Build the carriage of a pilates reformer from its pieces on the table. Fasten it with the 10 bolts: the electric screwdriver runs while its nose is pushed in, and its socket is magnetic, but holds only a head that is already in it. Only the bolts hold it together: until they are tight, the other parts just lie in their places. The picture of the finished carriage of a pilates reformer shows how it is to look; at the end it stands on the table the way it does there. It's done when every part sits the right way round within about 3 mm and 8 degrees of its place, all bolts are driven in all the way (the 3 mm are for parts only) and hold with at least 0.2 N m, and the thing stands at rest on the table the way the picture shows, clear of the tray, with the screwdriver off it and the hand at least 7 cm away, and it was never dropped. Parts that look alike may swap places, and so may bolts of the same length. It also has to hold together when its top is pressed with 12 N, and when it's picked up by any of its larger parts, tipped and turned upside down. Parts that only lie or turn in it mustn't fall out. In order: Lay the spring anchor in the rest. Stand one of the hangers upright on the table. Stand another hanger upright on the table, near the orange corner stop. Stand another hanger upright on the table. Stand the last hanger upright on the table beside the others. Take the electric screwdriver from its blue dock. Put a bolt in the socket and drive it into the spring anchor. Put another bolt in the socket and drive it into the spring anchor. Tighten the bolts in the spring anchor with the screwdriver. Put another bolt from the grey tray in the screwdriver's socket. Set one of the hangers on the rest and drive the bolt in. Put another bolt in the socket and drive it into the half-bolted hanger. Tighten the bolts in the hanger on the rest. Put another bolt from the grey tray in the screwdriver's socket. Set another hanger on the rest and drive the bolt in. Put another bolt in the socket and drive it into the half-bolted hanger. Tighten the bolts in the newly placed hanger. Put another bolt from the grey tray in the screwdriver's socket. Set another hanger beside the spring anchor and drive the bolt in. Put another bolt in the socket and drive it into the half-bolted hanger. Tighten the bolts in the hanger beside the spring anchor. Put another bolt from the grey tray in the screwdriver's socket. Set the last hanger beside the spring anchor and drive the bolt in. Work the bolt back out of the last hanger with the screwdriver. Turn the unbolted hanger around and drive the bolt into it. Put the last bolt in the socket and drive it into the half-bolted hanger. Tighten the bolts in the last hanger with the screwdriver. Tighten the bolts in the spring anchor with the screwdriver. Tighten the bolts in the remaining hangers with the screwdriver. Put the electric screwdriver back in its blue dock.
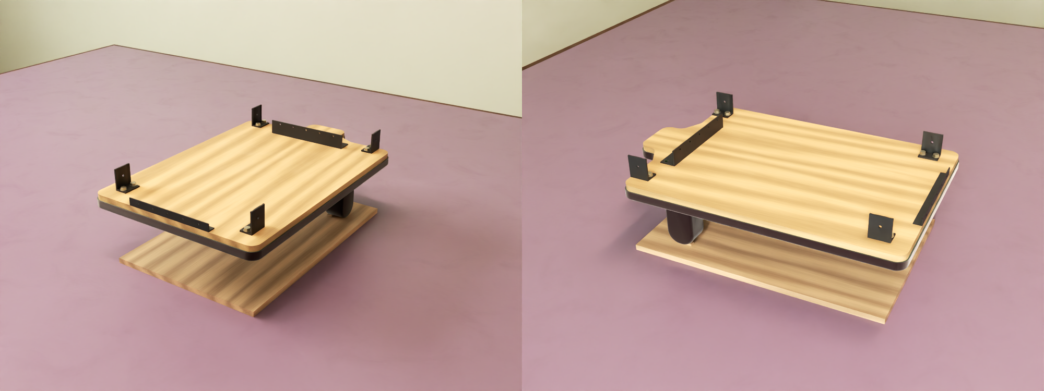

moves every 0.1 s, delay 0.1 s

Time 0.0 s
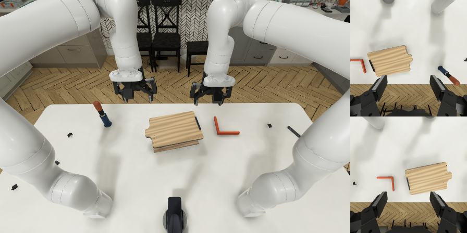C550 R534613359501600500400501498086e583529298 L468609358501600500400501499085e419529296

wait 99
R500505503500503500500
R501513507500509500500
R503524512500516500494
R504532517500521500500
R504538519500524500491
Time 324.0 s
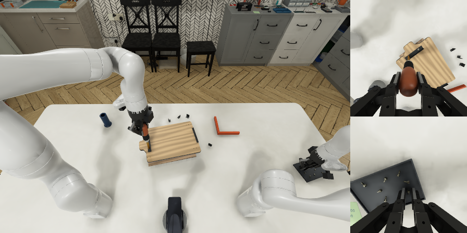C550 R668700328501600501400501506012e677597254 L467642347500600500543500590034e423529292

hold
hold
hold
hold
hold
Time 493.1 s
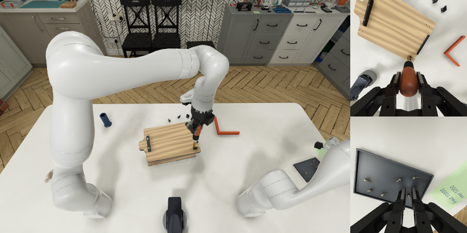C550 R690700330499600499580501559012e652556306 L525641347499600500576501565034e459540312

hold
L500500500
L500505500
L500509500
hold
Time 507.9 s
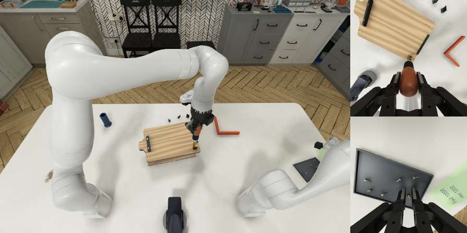C550 R690700330499600499580501559012e652556306 L525642348499600500576501565034e459540311

hold
hold
hold
hold
hold
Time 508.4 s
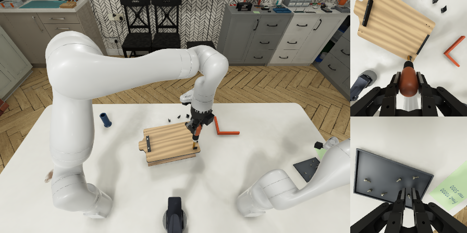C550 R690700330499600499580501559012e652556306 L525642348499600500576501565034e459540312

hold
hold
hold
hold
hold
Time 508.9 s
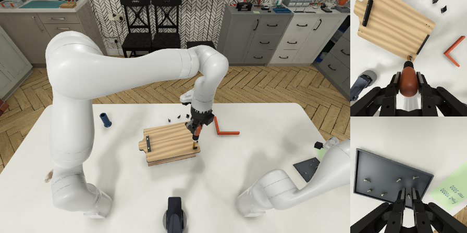C550 R690700330499600499580501559012e652556306 L525642348499600500576501565034e459540312

hold
hold
hold
hold
hold
hold
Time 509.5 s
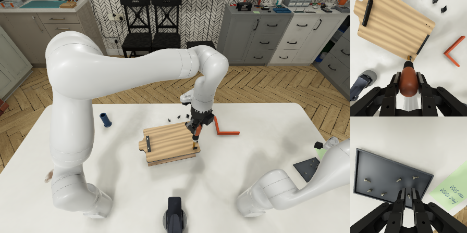C550 R690700330499600499580501559012e652556306 L525642348499600500576501565034e459540312

hold
hold
hold
hold
hold
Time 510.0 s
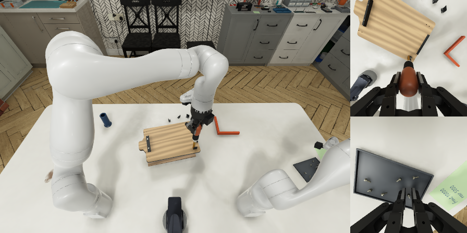C550 R690700330499600499580501559012e652556306 L525642348499600500576501565034e459540312

L500504500
L501510500
L501507500
L501499500
L500497500
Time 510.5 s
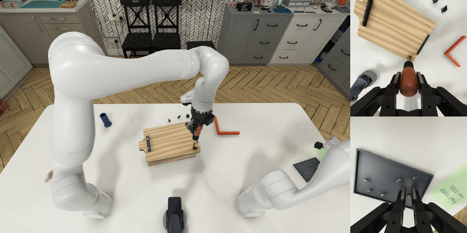C550 R690700330499600499580501559012e652556306 L525642348498600500576501565034e460541312

L500498500
hold
L500498500
hold
hold
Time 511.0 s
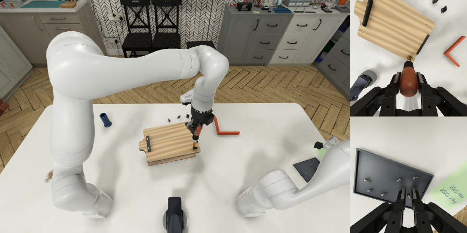C550 R690700330499600499580501559012e652556306 L525642348499600500576501565034e460540312

hold
hold
hold
hold
hold
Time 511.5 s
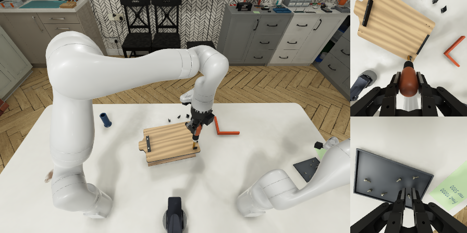C550 R690700330499600499580501559012e652556306 L525642348499600500576501565034e459540312

hold
hold
hold
hold
hold
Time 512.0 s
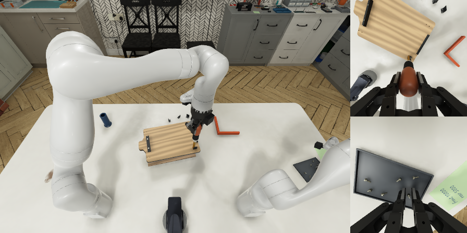C550 R690700330499600499580501559012e652556306 L525642348499600500576501565034e459540312

hold
hold
hold
hold
hold
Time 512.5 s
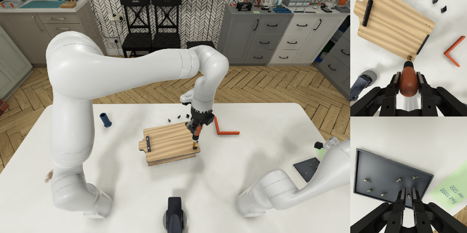C550 R690700330499600499580501559012e652556306 L525642348499600500576501565034e459540312

hold
hold
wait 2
L500500500
L500506500
L500510500
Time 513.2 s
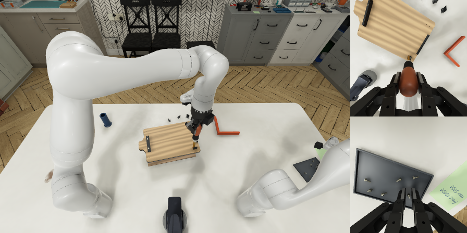C550 R690700330499600499580501559012e652556306 L525642348499600500576501565034e459540312

L500505500
L500498499
L500497499
L500497499
hold
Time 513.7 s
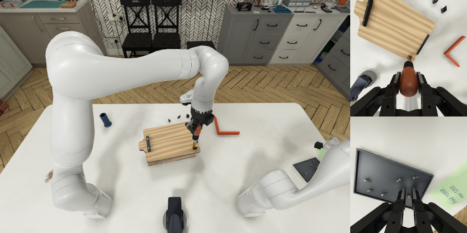C550 R690700330499600499580501559012e652556306 L525642347499600500576501565034e459540311

hold
hold
hold
hold
hold
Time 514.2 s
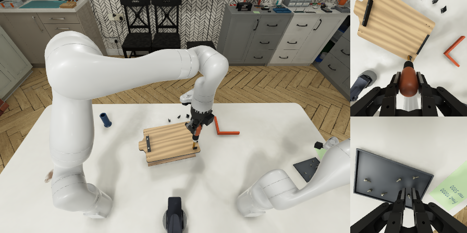C550 R690700330499600499580501559012e652556306 L525642347499600500576501565034e459540311

hold
hold
hold
hold
hold
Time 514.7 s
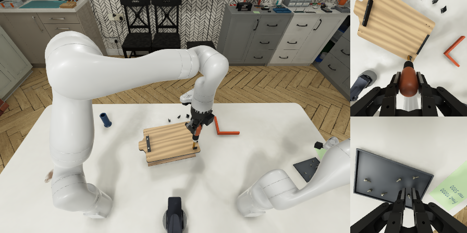C550 R690700330499600499580501559012e652556306 L525642347499600500576501565034e459540311

hold
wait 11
L500501500
L500507500
L500510500
L499504500
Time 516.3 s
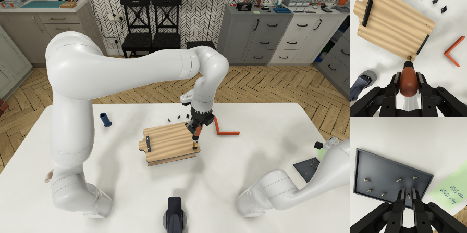C550 R690700330499600499580501559012e652556306 L525642347499600500576501565034e459540311

L499498500
L499498499
L500499500
hold
hold
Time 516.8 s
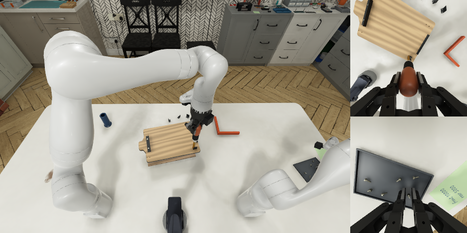C550 R690700330499600499580501559012e652556306 L524642347499600500576501565034e459540311

L500499500
hold
hold
hold
hold
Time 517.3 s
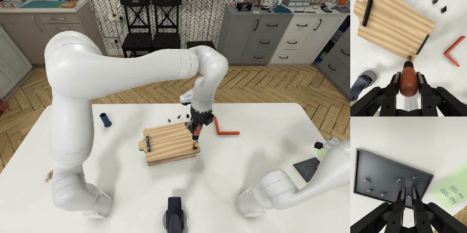C550 R690700330499600499580501559012e652556306 L524642348499600500576501565034e459540311

hold
hold
hold
hold
hold
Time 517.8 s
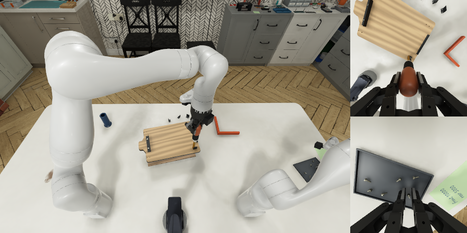C550 R690700330499600499580501559012e652556306 L524642348499600500576501565034e459540311

hold
hold
hold
hold
hold
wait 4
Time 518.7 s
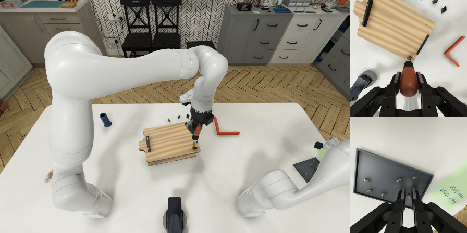C550 R690700330499600499580501559012e652556306 L524642348499600500576501565034e459540311

hold
hold
L500501500
L500507500
L500510501
L500504501
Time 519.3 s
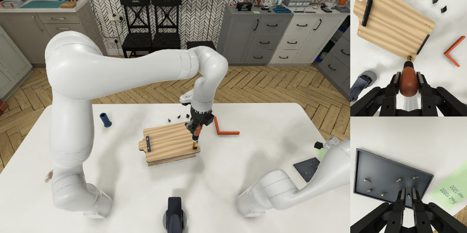C550 R690700330499600499580501559012e652556306 L524642348499600500576501565034e459540311

L500497500
L500497499
L500497499
hold
hold
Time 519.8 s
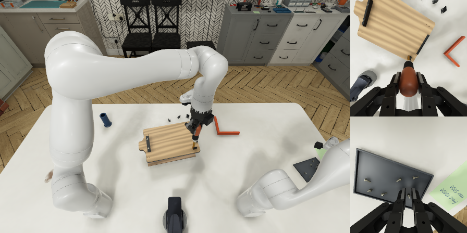C550 R690700330499600499580501559012e652556306 L524642348499600500576501565034e459540311

hold
hold
hold
hold
hold
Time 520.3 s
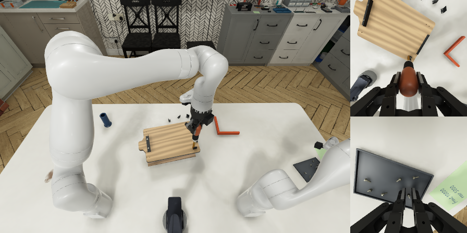C550 R690700330499600499580501559012e652556306 L524642348499600500576501565034e459540311

hold
hold
hold
hold
hold
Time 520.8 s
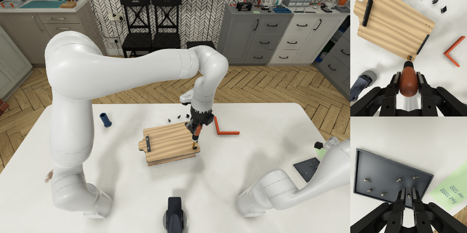C550 R690700330499600499580501559012e652556306 L524642348499600500576501565034e459540311

hold
hold
hold
hold
hold
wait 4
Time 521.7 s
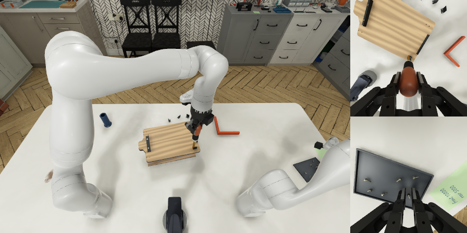C550 R690700330499600499580501559012e652556306 L524642348499600500576501565034e459540311

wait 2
L500502500
L500509500
hold
L500502500
L500497500
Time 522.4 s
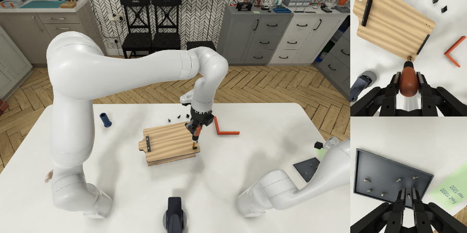C550 R690700330499600499580501559012e652556306 L524643348499600500576501565034e460540312

L500498500
hold
hold
hold
hold
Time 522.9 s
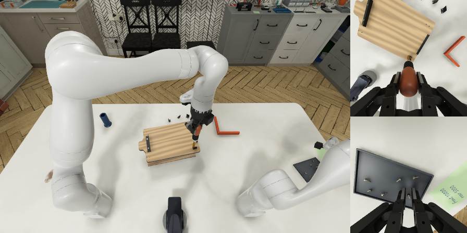C550 R690700330499600499580501559012e652556306 L524642348499600500576501565034e459540311

hold
hold
hold
hold
hold
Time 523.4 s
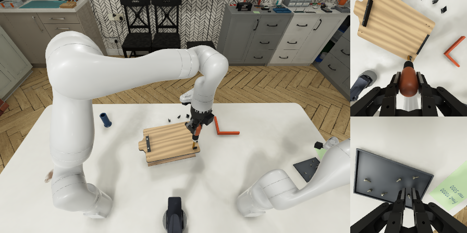C550 R690700330499600499580501559012e652556306 L524642348499600500576501565034e459540312

hold
hold
hold
hold
hold
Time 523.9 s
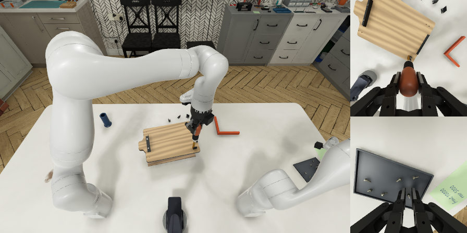C550 R690700330499600499580501559012e652556306 L524642348499600500576501565034e459540312

hold
hold
hold
hold
hold
hold
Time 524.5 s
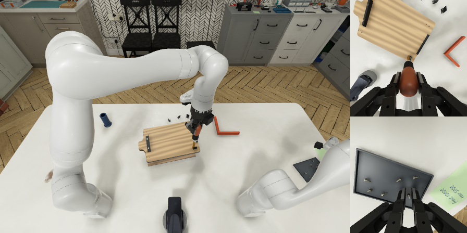C550 R690700330499600499580501559012e652556306 L524642348499600500576501565034e459540312

hold
hold
hold
hold
L500503500
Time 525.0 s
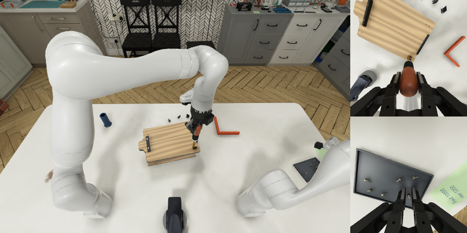C550 R690700330499600499580501559012e652556306 L524642348499600500576501565034e459540312

L500510501
L499509501
L499501501
L499497500
L500497499
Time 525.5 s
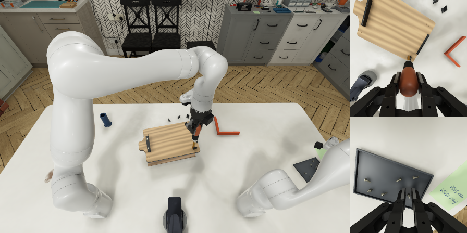C550 R690700330499600499580501559012e652556306 L524642348499600500576501565034e459540312

hold
hold
hold
hold
hold
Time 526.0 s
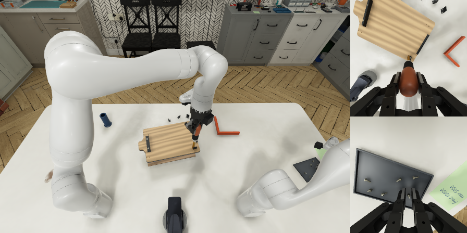C550 R690700330499600499580501559012e652556306 L524642348499600500576501565034e459540311

hold
hold
hold
hold
hold
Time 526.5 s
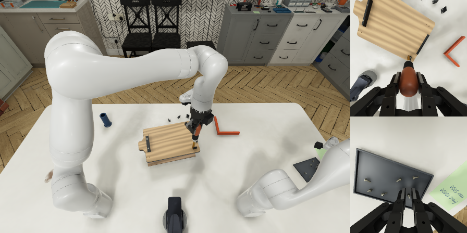C550 R690700330499600499580501559012e652556306 L524642348499600500576501565034e459540311

hold
hold
hold
hold
hold
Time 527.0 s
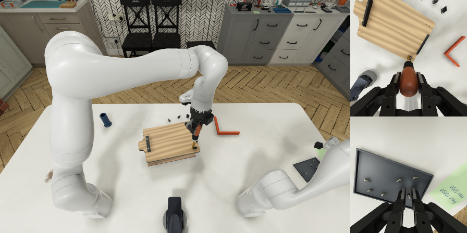C550 R690700330499600499580501559012e652556306 L524642348499600500576501565034e459540312

hold
hold
hold
hold
hold
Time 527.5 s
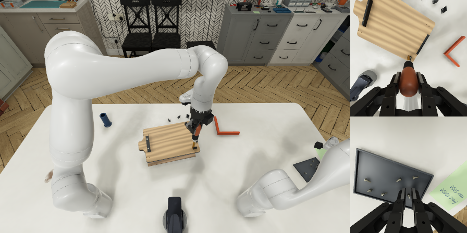C550 R690700330499600499580501559012e652556306 L524642348499600500576501565034e459540312

hold
hold
hold
hold
L500504500
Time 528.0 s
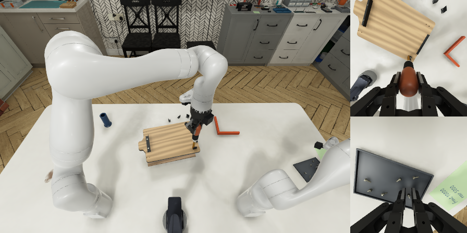C550 R690700330499600499580501559012e652556306 L524642348499600500576501565034e459540312

L500511500
L500508500
L500499500
L499498499
L499498500
